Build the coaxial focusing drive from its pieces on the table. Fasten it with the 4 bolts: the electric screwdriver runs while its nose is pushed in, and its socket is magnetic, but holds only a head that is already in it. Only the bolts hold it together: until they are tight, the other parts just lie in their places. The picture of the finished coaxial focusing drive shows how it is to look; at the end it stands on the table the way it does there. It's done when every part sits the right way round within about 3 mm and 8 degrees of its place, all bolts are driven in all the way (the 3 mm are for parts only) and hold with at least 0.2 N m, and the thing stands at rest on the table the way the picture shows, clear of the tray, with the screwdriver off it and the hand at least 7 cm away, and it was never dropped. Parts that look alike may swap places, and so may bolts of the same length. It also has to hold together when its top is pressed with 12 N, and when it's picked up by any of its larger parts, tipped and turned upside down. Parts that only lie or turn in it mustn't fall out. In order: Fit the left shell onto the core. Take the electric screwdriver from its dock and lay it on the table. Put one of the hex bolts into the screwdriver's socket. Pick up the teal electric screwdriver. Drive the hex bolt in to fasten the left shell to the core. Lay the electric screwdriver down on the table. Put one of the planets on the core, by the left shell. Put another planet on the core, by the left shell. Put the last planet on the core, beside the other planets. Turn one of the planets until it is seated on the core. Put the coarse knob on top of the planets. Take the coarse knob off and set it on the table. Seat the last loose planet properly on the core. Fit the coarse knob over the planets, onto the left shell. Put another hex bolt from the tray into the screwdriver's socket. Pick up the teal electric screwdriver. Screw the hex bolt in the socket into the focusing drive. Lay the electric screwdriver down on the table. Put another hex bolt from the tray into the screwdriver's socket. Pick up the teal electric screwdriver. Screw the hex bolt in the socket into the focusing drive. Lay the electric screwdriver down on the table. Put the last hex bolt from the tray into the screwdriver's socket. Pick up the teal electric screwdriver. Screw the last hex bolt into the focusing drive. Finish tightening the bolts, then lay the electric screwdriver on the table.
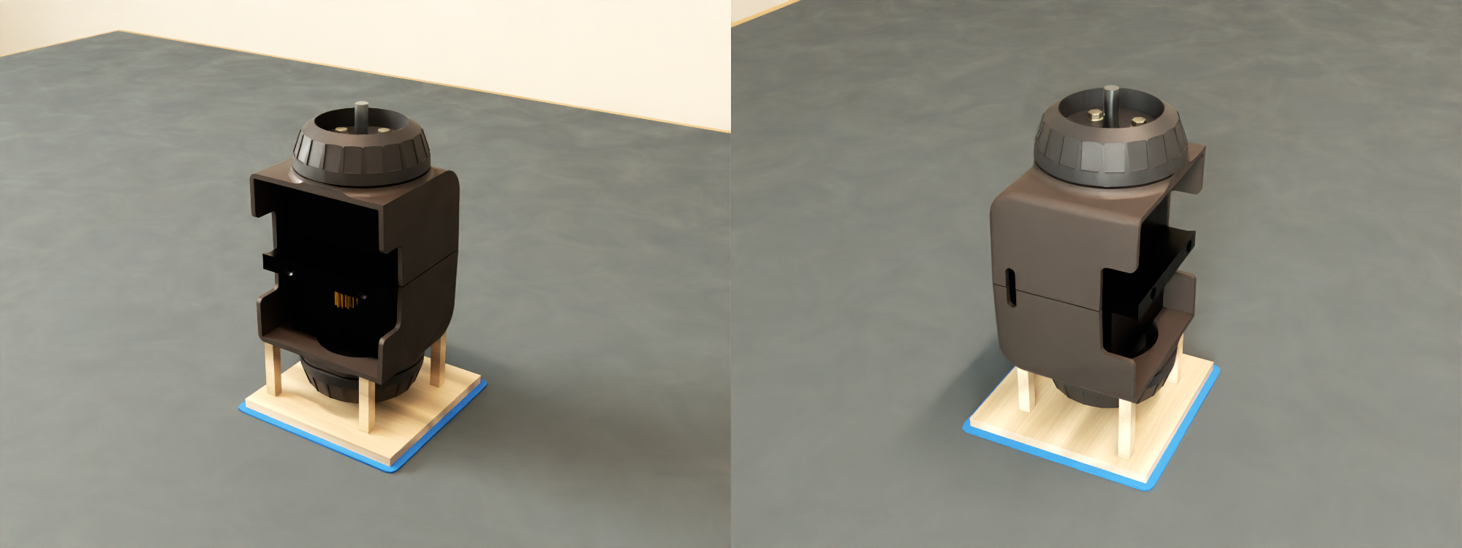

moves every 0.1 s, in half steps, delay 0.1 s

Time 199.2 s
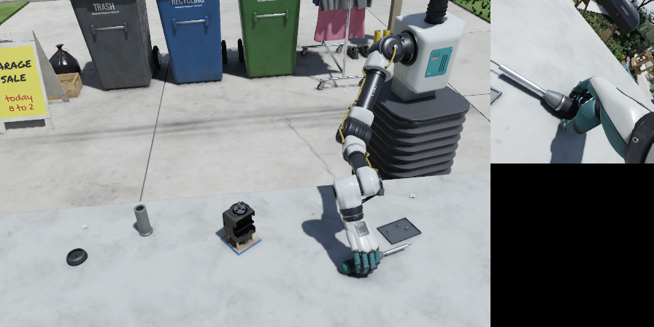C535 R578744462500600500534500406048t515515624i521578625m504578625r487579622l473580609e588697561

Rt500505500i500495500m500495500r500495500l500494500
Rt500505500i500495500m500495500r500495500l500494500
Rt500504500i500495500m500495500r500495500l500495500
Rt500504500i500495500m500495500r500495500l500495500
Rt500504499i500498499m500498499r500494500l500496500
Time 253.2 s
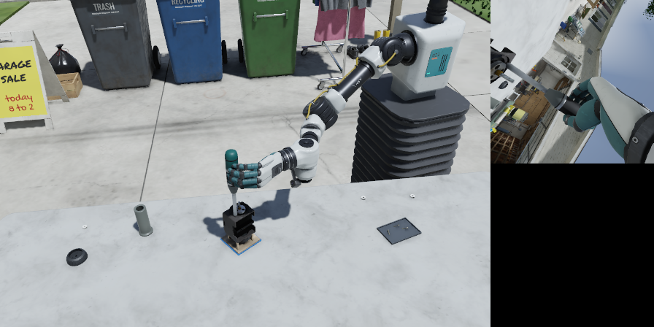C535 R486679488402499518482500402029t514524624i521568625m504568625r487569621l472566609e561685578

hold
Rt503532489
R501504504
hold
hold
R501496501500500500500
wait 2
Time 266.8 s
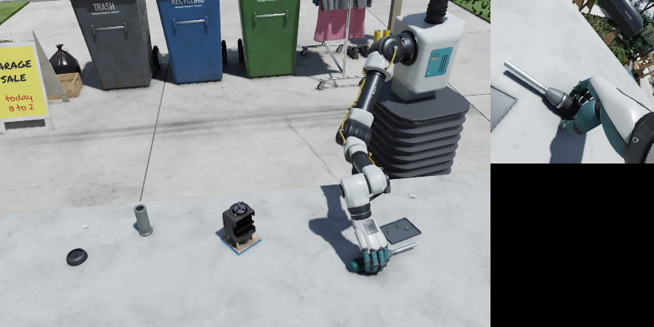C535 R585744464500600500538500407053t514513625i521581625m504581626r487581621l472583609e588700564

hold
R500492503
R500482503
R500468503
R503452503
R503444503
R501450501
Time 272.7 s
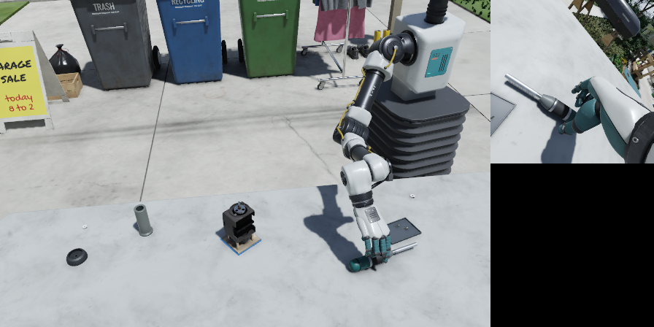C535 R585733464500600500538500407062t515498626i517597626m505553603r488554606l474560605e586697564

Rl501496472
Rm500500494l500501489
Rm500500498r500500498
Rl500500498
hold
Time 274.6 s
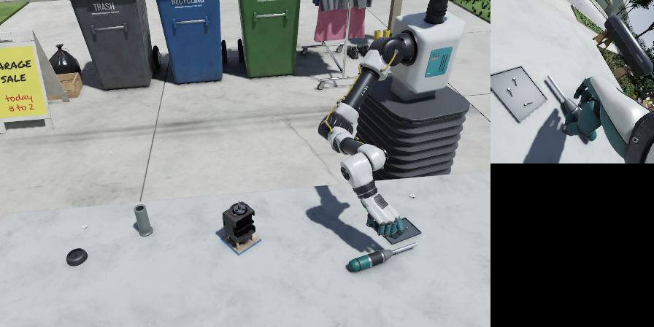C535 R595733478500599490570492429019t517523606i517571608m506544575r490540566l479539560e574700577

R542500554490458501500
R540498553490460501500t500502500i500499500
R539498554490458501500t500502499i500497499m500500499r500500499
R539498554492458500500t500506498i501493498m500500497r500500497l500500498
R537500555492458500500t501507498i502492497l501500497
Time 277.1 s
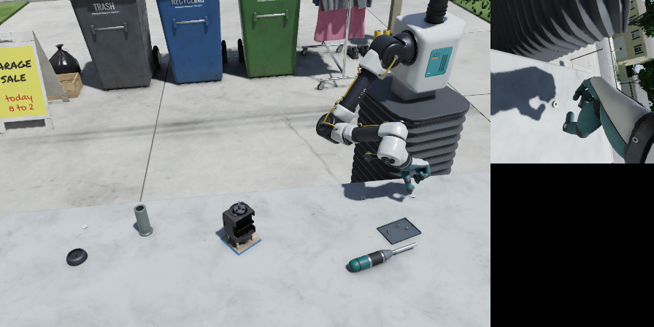C535 R639738535532591473565500576015t517526607i517568608m506544574r490540566l479539559e577711596

R503506503
hold
hold
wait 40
R501500501
R503512500
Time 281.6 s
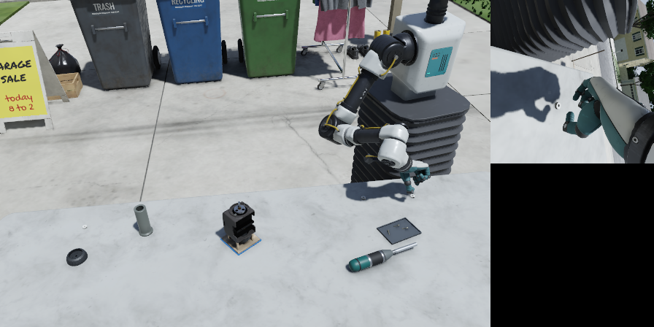C535 R639740535532591473564500577015t517526607i517568608m506544574r490540566l479539559e579713597

R503528500
R503536500
R501536501
R501528501
R503520503
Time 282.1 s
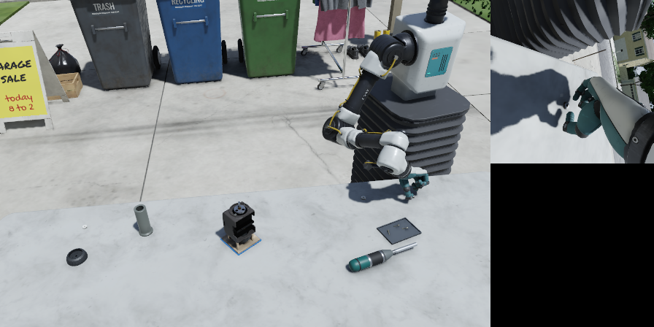C535 R639747535532591473564500577015t517526607i517568608m506544574r490540566l479539559e583716599

R501510501
hold
hold
R501498501
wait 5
R501498501
R501500501
hold
R501500501
hold
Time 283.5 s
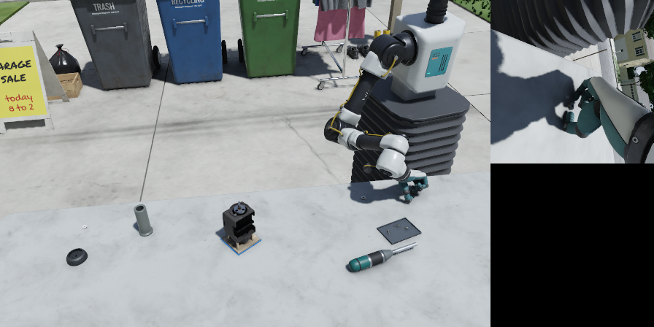C535 R639750535532591473564500577015t517526607i517568607m506544574r490540566l479539559e584717600

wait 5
Rt501500500
hold
Rt501505500i500496501
hold
R500498500i500495500
Rt500502500i501495500
Ri501495500
Rt500501500i501495500
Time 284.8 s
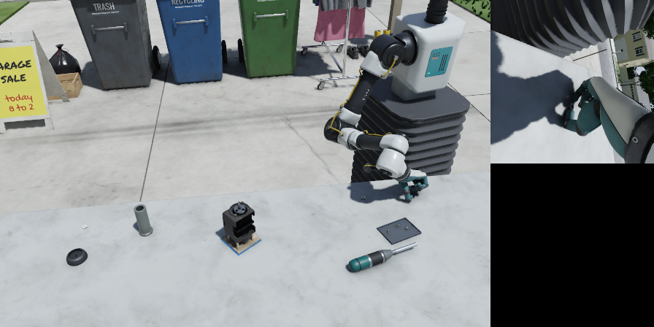C535 R639750536532591473564500577008t518531607i518564608m506544574r490540566l479539559e584717600

Rt500502500i501495500
Rt500503500i501495500
Ri500495500
Rt500500499i500498499r500500499
Rt500502498i500497498m500500497r500500497l500501498
Rl501500497
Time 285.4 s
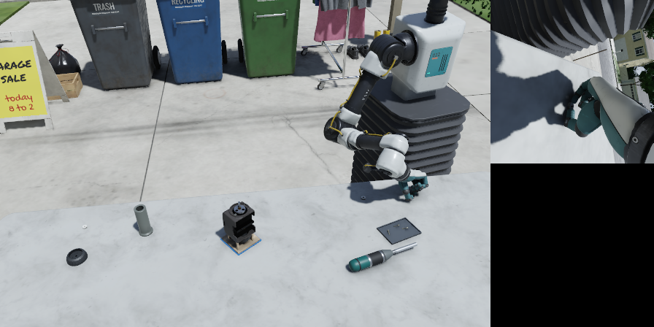C535 R639749536532591473564500577004t518532607i518559608m506544574r490540566l479539559e584717600

Rt501504499i501496499m500500497r500500497l501501497
Rm500500497r500500497l501501498
Rm500500497r500500497l500500498
R501498501m500500497r500500497l500500498
R501496501m500500497r500501498
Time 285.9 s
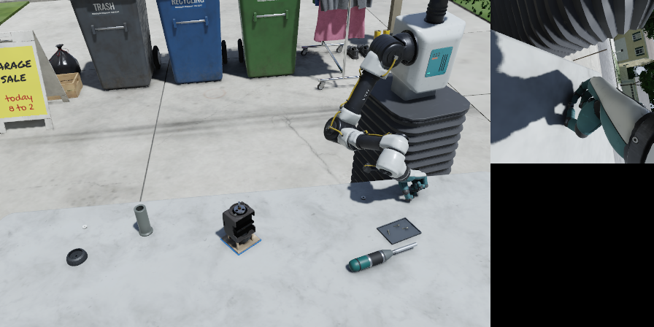C535 R639749535532591473564500577004t518533606i519559608m506544569r491540561l479540555e584717600

Ri500496498l500501499
R501494501m500501498r499501499l500501499
R503490500r499501499
R503488500t500503498
R503488500r500501499
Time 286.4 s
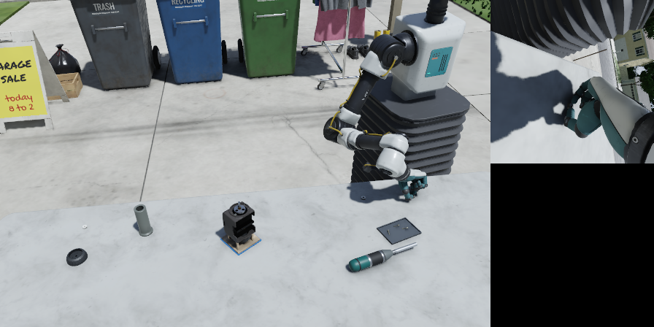C535 R639749536532591473564500576004t518533607i518559608m506545565r490541559l479541553e584717600

hold
R501496501
hold
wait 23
R501486501
R501470501
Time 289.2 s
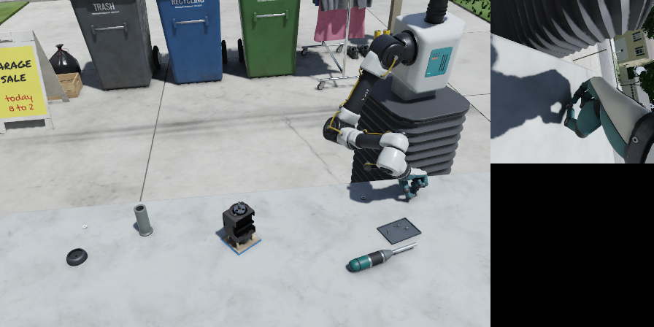C535 R639748535532591473564500577004t518533607i518559608m506545565r490542558l479541553e583716600

R500444500
R501424501t499503498
R501408501
R503402503
R503398500
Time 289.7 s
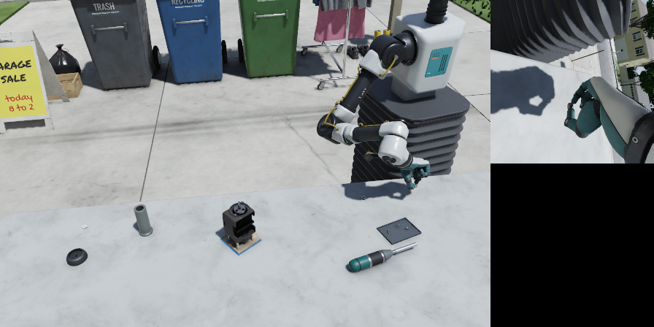C535 R639735536532591473564500577004t517533607i518559608m506545565r490542558l479541553e575710595

R504400502
R504404502
R501412501
R501426501
R501446501
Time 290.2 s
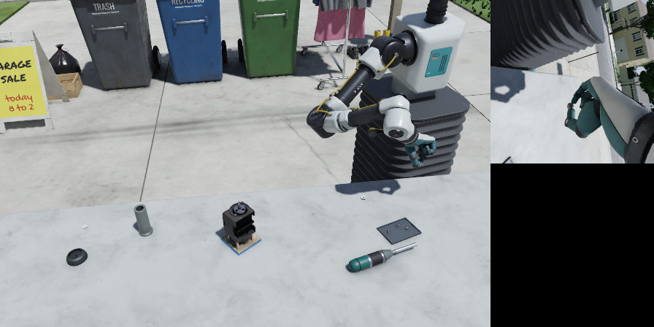C535 R639712536532591473564500577004t517533606i518559608m506545565r490542558l479541553e565695585

R504470502
R503486500
hold
hold
hold
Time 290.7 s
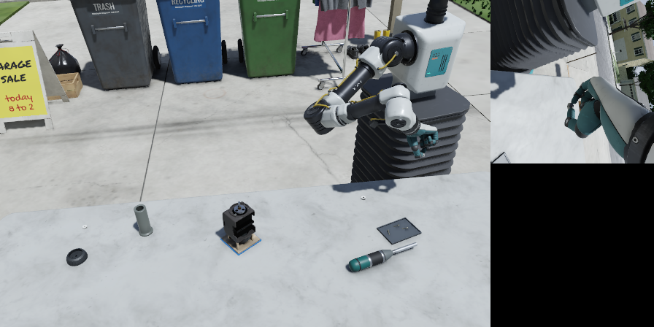C535 R639705536532591473564500577004t517533606i518559608m506545565r490542558l479541553e562690582

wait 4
B500499500
B499496501
B497493502
B496490504
B495487505
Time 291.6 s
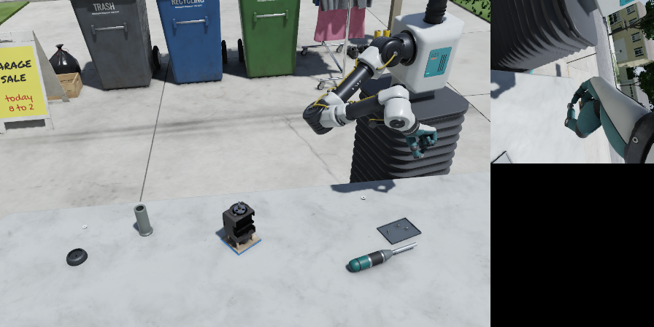C535 R638705535532591473564500577004t517533606i518559608m506545565r490542558l479541553e561690582

B494483505
B493480506
B492477507
B491474508
B490472509
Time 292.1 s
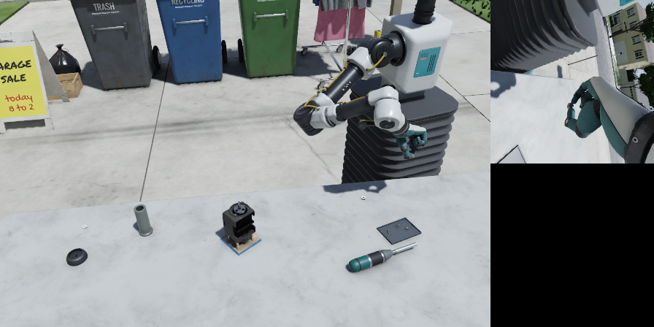C535 R629705536533591474562500578004t517533606i518559608m506545565r490542558l479541553e552689580

B489469510
R503496503 B488466511
B488464511
B487462512
B486460513
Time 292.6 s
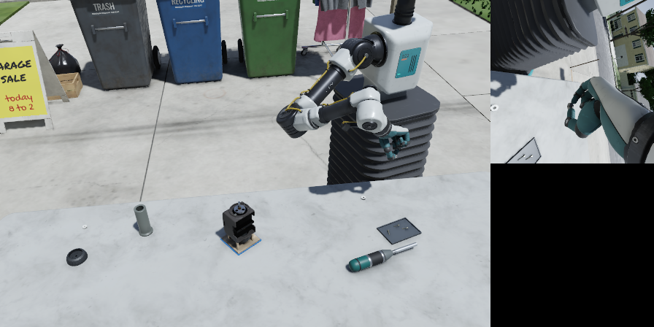C535 R615705536534591475559500580004t517533606i518559608m506545565r490542558l479541553e537689577

B485457514
B485456514
Rt501503499 B484454514
B484453515
B484452515
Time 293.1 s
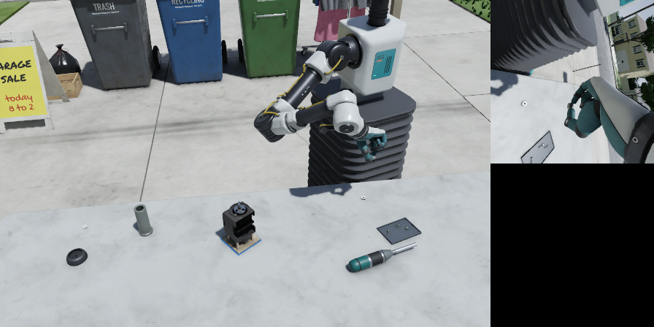C535 R597705535535591477555500583004t518533607i518559608m506545565r490542558l479541553e517690572

Rt500503498 B483451516
B483450516
B483450516
B483450515
B482449516
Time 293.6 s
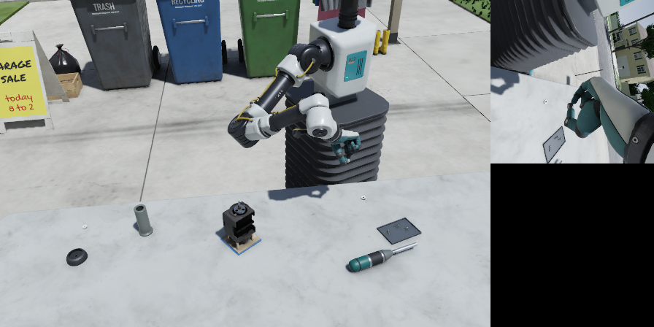C535 R576705532536591479551500586004t518533607i518559608m506545565r490542558l479541553e495690566

B483449516
B483450516
B483451516
B483451516
B484453515
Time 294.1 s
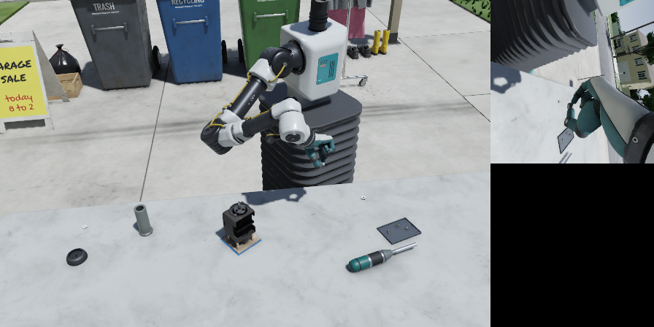C535 R555705529538591481546500589004t518533607i518559608m506545565r490542558l479541553e472690557

B484454514
B485456514
B485457514
B486458513
B486461512
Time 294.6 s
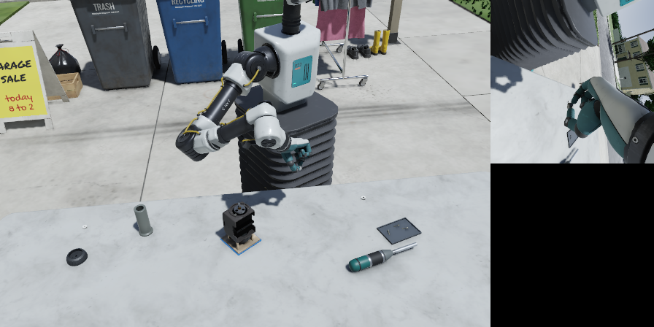C535 R536705525538591483541500591004t518533607i518559608m506545565r490542558l479541553e452690549

B487463512
B488466511
B489468510
B490470509
B491473509
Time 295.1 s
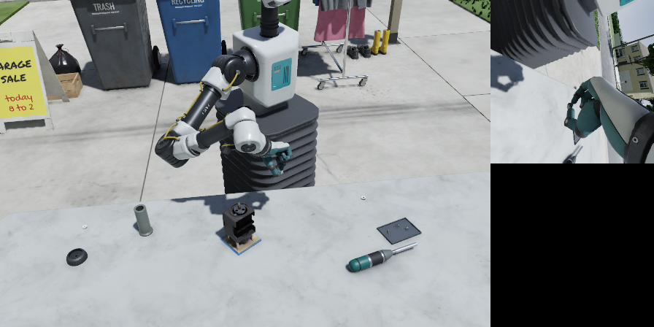C535 R522705521539591484537500593004t518533607i518559608m506545565r490542558l479541553e436690541

B492476508
B492479507
B494482505
B495486504
B496489504
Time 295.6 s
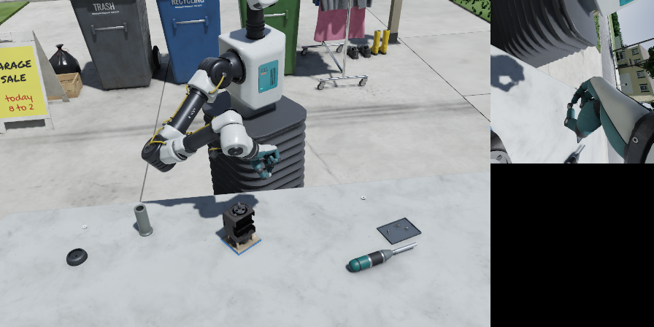C535 R513705518539591485535500594004t518533607i518559608m506545565r490542558l479541553e426690536

B497492503
B498495502
hold
hold
hold
